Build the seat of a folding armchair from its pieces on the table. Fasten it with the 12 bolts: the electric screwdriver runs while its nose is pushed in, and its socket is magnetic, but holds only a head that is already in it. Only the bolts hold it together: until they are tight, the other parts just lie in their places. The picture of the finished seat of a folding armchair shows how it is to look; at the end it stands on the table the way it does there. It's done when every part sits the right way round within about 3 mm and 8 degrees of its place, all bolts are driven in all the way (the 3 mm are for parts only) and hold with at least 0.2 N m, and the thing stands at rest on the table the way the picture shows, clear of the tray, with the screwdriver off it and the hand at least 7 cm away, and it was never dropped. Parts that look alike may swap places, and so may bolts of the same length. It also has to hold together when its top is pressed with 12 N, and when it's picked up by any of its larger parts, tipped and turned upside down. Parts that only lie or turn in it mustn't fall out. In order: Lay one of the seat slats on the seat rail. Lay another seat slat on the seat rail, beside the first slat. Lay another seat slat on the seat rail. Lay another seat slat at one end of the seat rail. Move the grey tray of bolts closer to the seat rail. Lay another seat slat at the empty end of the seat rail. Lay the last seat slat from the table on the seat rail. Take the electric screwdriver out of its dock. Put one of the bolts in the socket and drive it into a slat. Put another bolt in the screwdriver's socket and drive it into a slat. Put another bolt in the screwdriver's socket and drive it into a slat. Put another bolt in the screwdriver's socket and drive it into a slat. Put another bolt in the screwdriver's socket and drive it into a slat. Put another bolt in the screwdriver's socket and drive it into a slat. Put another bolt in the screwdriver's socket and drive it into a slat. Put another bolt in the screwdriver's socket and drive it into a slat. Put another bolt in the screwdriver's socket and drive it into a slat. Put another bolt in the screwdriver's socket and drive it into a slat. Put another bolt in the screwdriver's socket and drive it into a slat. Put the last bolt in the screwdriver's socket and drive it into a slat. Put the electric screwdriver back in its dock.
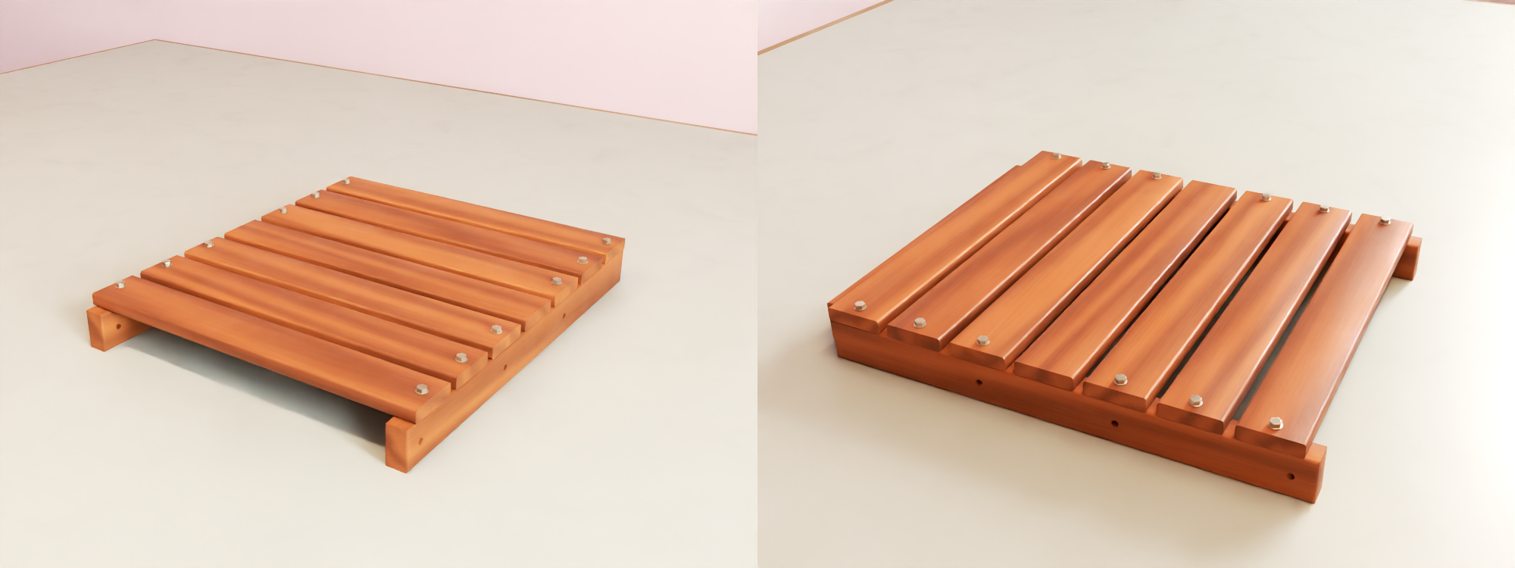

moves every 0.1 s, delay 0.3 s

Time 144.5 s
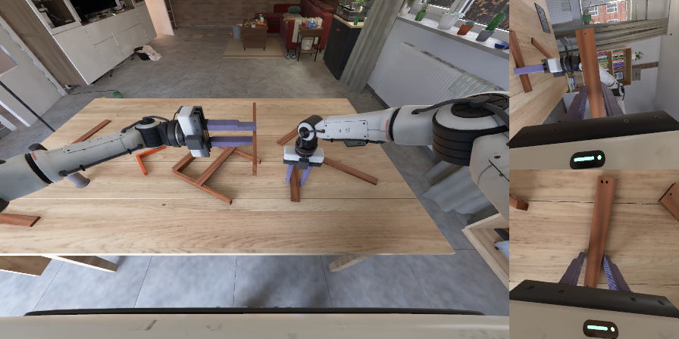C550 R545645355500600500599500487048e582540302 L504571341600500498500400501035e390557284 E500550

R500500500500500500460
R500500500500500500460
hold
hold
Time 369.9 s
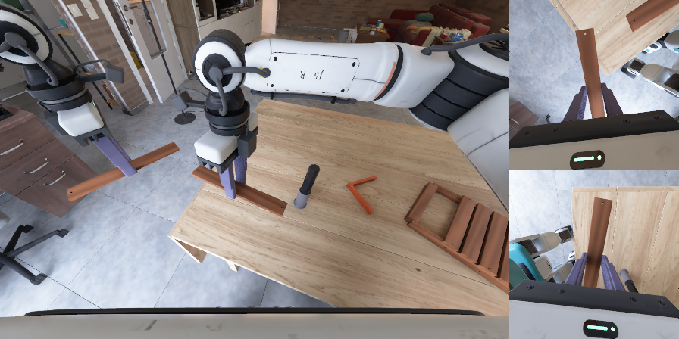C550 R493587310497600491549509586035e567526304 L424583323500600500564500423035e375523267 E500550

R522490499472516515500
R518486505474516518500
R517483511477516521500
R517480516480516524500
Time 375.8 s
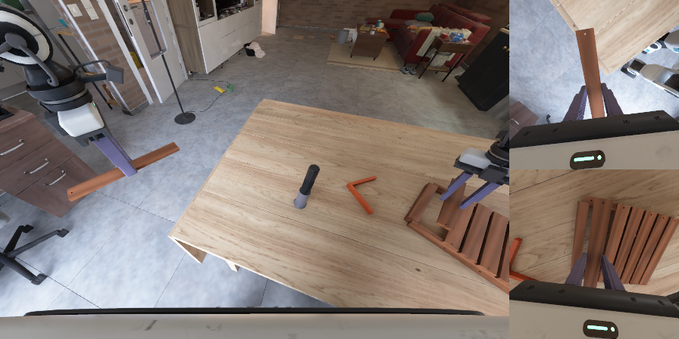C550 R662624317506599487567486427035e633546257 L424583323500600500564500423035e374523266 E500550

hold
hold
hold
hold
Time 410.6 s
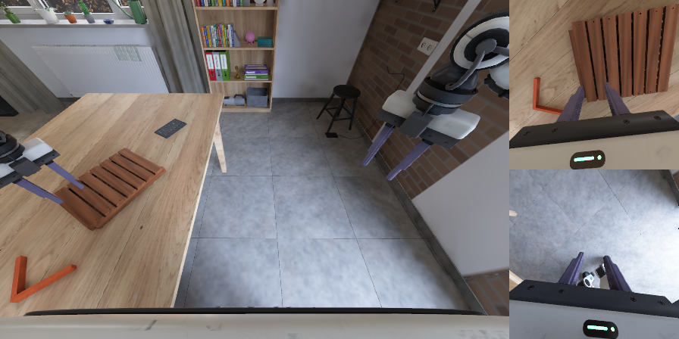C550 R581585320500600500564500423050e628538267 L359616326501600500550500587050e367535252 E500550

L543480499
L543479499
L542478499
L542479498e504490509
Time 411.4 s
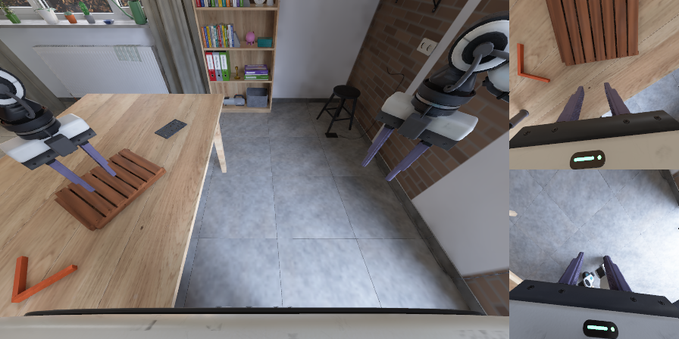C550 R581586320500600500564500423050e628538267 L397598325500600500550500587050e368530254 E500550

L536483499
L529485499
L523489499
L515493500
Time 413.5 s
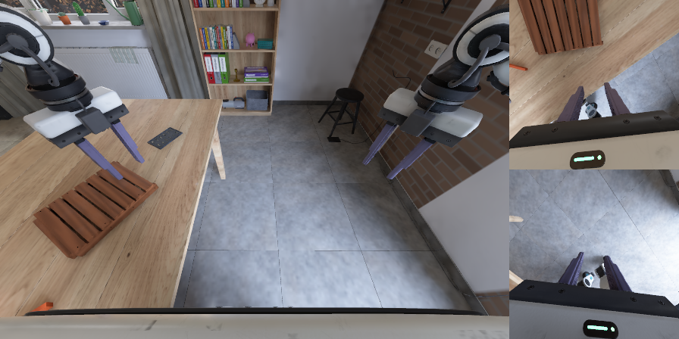C550 R581584320500600500564500423050e628538267 L423584323501600499550500587050e375520266 E500550

B564500500
B567500500
B569500500
B570500499
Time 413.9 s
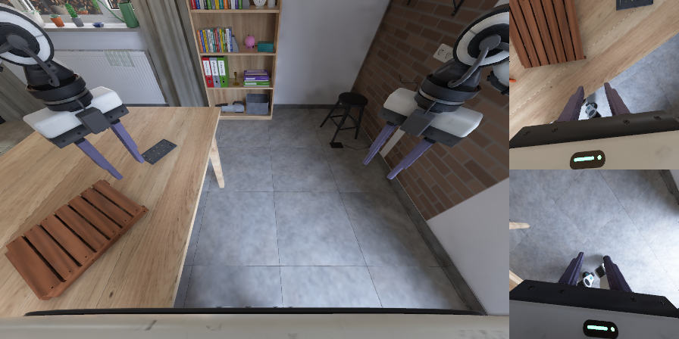C550 R581584320500600500564500423050e628538267 L423584323501600499550501587050e375520266 E500550

B570500499
B571500500
B571500500
B570500500
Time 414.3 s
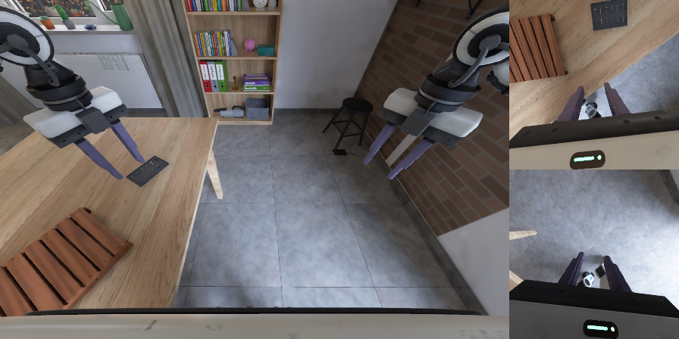C550 R581584320500600500564500423050e628538267 L424584323501600499550501587050e375520266 E500550

B569500500
B567500500
B565500500
B562500500
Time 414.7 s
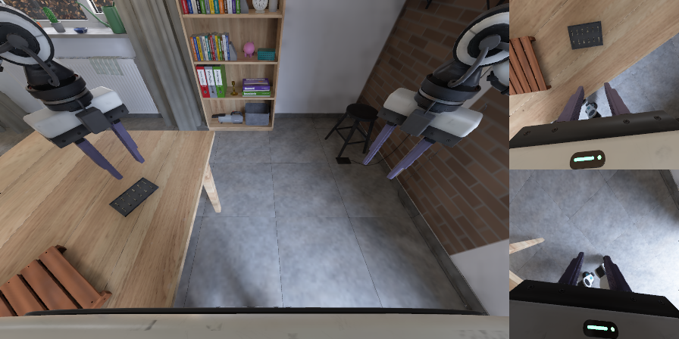C550 R581584320500600500564500423050e628538271 L424584323501600499550501587050e375520270 E500550

B559500500
B555500500
B550500500
B546500500
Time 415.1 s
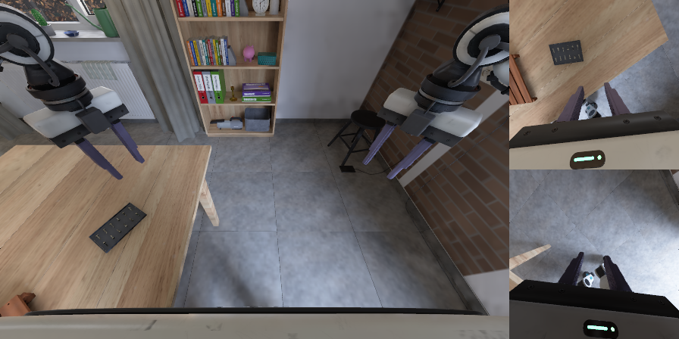C550 R581584320500600500564500423050e628538267 L424584323501600499550501587050e375520266 E500550

B541500500
B536500500
B530500500
B524500500
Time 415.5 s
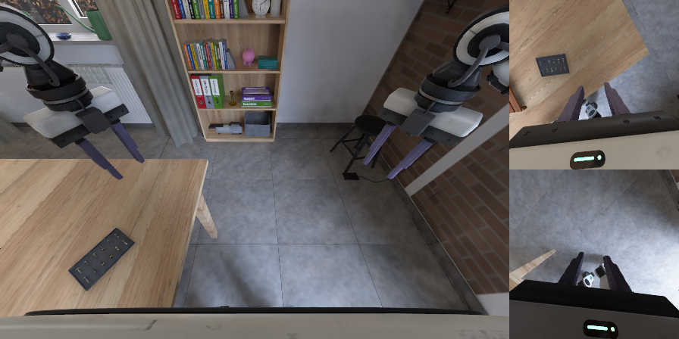C550 R581584320500600500564500423050e628538267 L424584323501600499550501587050e375520266 E500550

B518500500
B512500500
B506500500
B502500502
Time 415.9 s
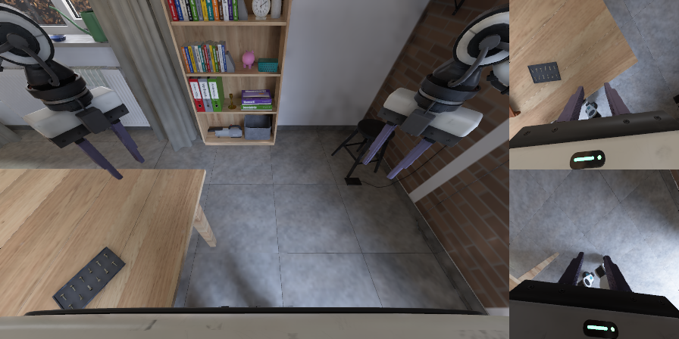C550 R581584320500600500564500423050e628538267 L424584323501600499550501587050e375520266 E500550

R498500501 L498499498 B500500506
R495500504500499500500 L494500496500499500500 B500500513
R491500506500497500500 L491500494500498500500 B500500521
R489499508500497500500 L490500492500497500500 B500500528
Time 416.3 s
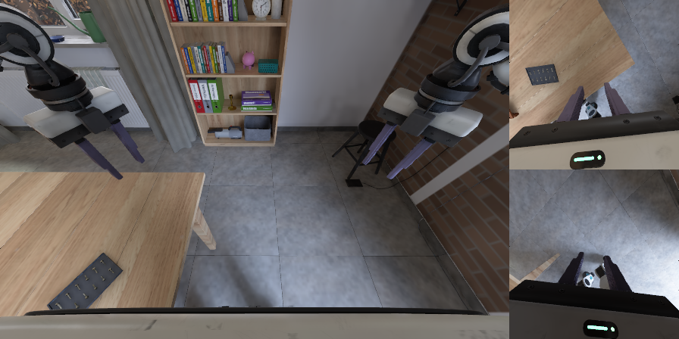C550 R581584320500600500564500423050e628538267 L423584323501600499550501587050e375520266 E500550

R488500508500497500500 L489500491500497500500 B500500534
R489500507500497500500e493496510 L490500491500497500500 B500500539
R490500507500497500500 L490500492500497500500 B500500545
R490500506 L490500492500498500500 B500500551
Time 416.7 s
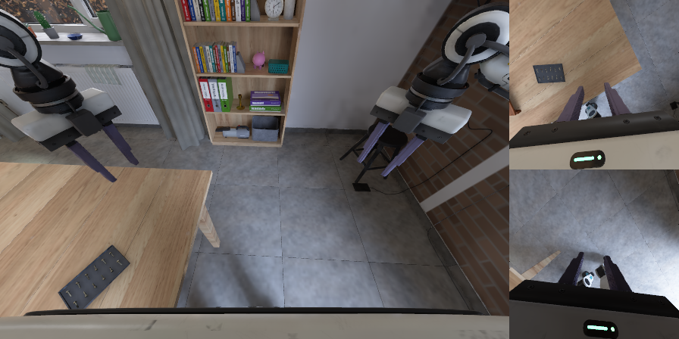C550 R578584323500600500567500425050e626538271 L420584321500600499547501588050e373522263 E500550

R489500506501498500500 L491501492500498500500 B500500557
R490500506501497500500 L492500493500497500500 B500500561
R491500505500497500500 L492500493 B500500565
R492500504500498500500 L493500493500498500500 B500500569
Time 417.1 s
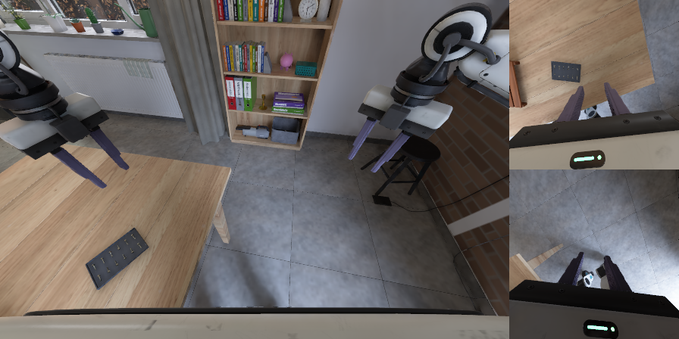C550 R573584326500600500570500428050e623538275 L415584317501600499544500590050e370524257 E500550

R493500504 L494500494500498500500 B500500573
R493500504500498500500 L494499495499498500500 B500500576
R494500503 L495500495 B500500578
R495500503501499500500 L496500496500499501500 B500500580
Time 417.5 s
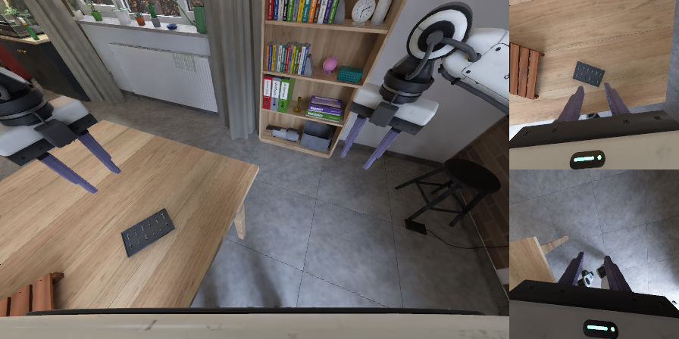C550 R569584329500600500572500431050e620538279 L412584314501600500540500592050e368526253 E500550

R496499502501499500500 L497500497500499501500 B500500581
R497499501 L498500497500499500500 B500500582
R498500501 L498500498 B500500582
B500500581
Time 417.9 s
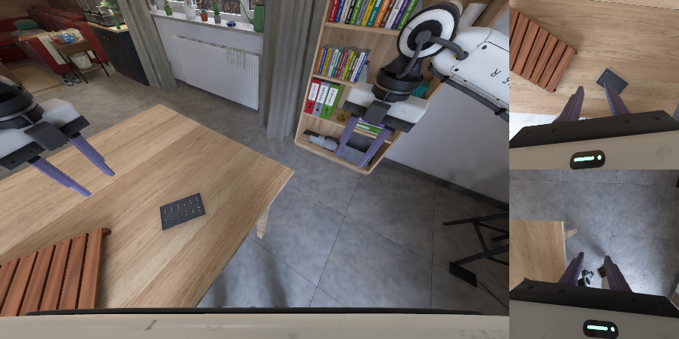C550 R567585330500600500574500432050e618538281 L410584312501600499538500592050e367527251 E500550

B500500580
R502500499 L501500501 B500500579
R502500499 L502500501 B500500577
R503500499 L503500502500501500500 B500500575
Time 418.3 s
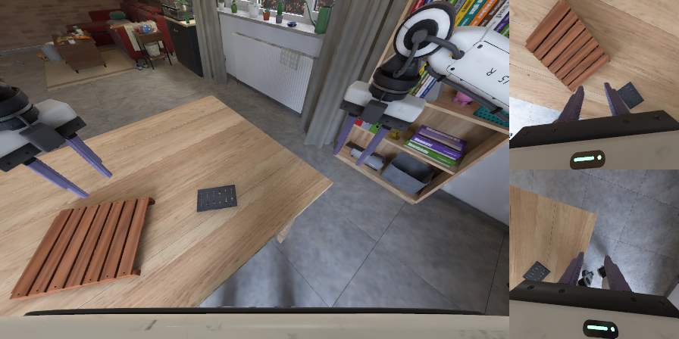C550 R566584331500600500574500433050e615538285 L409584311501600499537500593050e366527245 E500550

R504500498500501500500 L503500503 B500500571
R505500497 L504500504500501500500 B500500567
R506500496500502500500 L505500505500502500500 B500500563
R507500496 L506500505 B500500559
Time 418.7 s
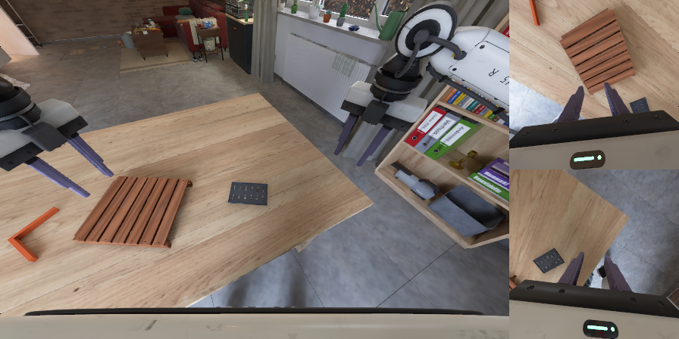C550 R566584330500600500574500433050e618538281 L410584312501600500538500592050e367527250 E500550

R508500496500502500500 L507500506500502500500 B500500554
R508500495500502500500 L507500506 B500500549
R509500495500502500500 L508500507500502501500 B500500543
R510500494500503500500 L508500507500503501500 B500500537
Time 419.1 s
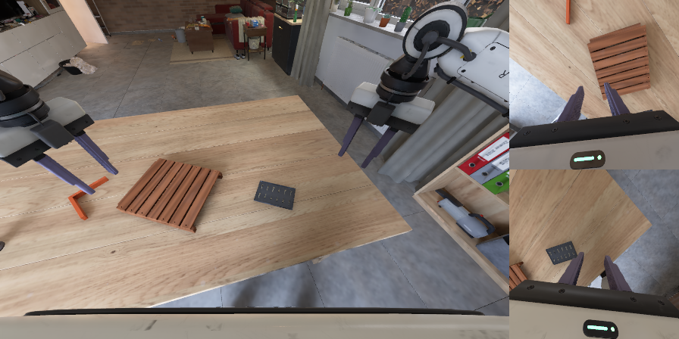C550 R569584329500600500573500431050e620538279 L412584314501600500540500592050e368526253 E500550

R510500493500503500500 L509500508500503500500 B500500530
R511500493500502500500 L510500508500502500500 B500500524
R511500493500503500500 L511499508500503500500 B500500518
R511501493500503500500 L511499509500503500500 B500500511
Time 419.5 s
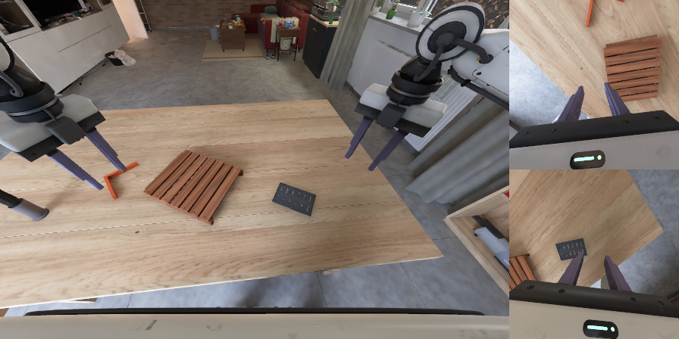C550 R573584326500600500570500428050e622538276 L415584317500600500543500590050e370524257 E500550

R511500493500503500500 L510500509500503500500
R511500493500503500500 L510500508500503500500e507493510
R509500494500502500500 L508500506500502500500
R505500496 L505500503
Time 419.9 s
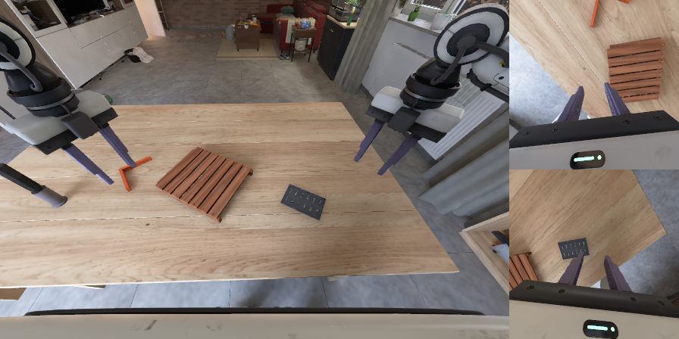C550 R578584323500600500567500426050e626538271 L420584320500600499547500588050e372523263 E500550

hold
hold
R500500500 L500500501
hold
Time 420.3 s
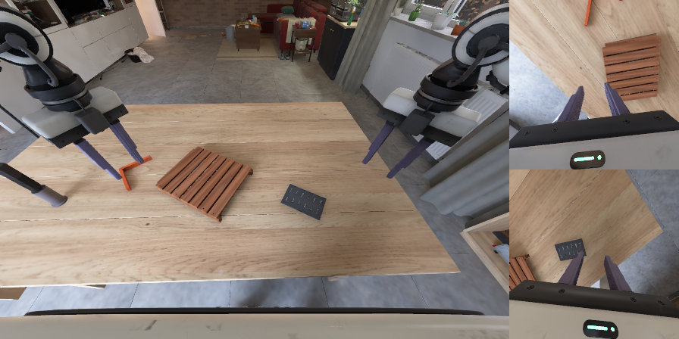C550 R581584321500600500564500424050e628538267 L423584323500600499550501587050e375520266 E500550

L500500500
hold
L500500500
B506500500
B520500500
B535500500
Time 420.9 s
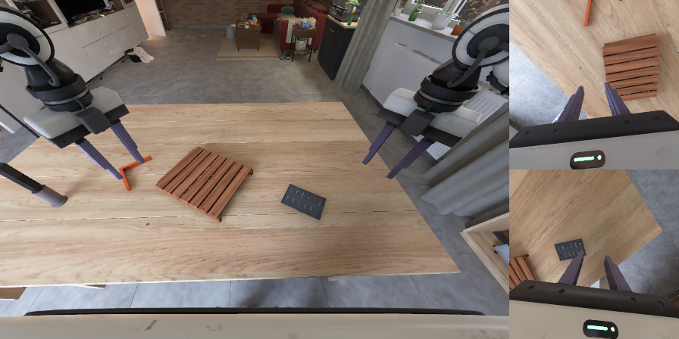C550 R581584320500600500565500424050e628538267 L424584323500600499550501587050e375520266 E500550

B545500500
B548500500
B542500500
B529500499
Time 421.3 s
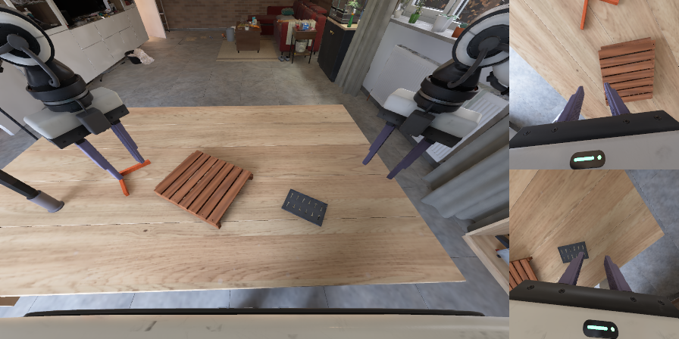C550 R581584321500600501565500424050e628538268 L424584323500600500550500587050e375520267 E500550

B513500499
hold
hold
hold
